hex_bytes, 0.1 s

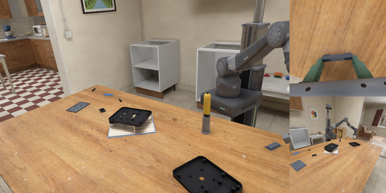R 512 578 530, -7 100 0, 23 2 97, 63. Base. Camera 630, -3 40 92, 100 8 0

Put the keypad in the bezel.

8DE8557A880C8677407F7800800800
